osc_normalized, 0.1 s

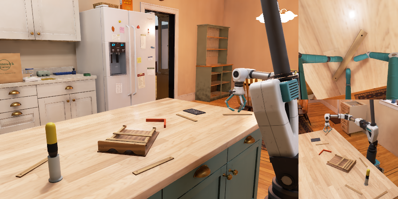R 511 -669 4, 0 -1 -100, 70 -71 1, 36, tips 0 -25 167, 21 12 167, -21 12 168. Base. Camera -176 916 446, 69 -69 -20, -71 -70 -1

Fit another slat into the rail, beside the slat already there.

[0.003, -0.003, -0.013, 0.000, 0.000, 0.000, 0.58, 0.000, 0.000, 0.000, 0.000, 0.000, 0.000, 0.000, 0.000, 0.000, 0.000, 0.000, 0.000]
